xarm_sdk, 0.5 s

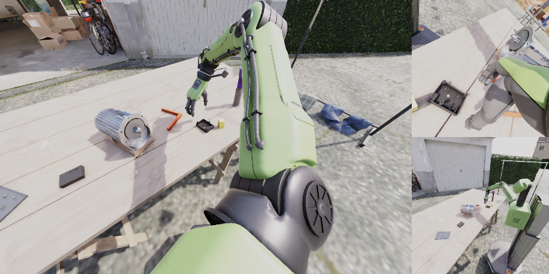R 491 -437 101, 3 -8 -100, 4 100 -8, 79, tips 15 0 124, 23 94 125, 6 94 125, -10 40 66. Base. Head -48 50. Camera 102 -58 527, 43 -48 -77, -74 -67 0
arm.set_servo_cartesian([490.7, -436.9, 101.4, -175.3, 2.0, 178.0])
arm.set_gripper_position(698)
arm.move_thumb(15.4, -0.2, 124.4)
arm.move_index(23.4, 93.9, 124.9)
arm.move_middle(6.1, 93.5, 125.3)
arm.move_ring(-9.8, 40.3, 65.8)
base.move(0.0, 0.0, 0.0)
head.move(-48.0, 49.9)

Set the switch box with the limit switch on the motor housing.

arm.set_servo_cartesian([491.6, -437.0, 67.9, -175.7, 1.9, 178.0])
arm.set_gripper_position(700)
arm.move_thumb(15.4, -0.3, 124.4)
arm.move_index(23.4, 94.0, 124.9)
arm.move_middle(6.0, 93.7, 125.3)
arm.move_ring(-9.8, 40.4, 65.9)
head.move(-47.9, 50.0)
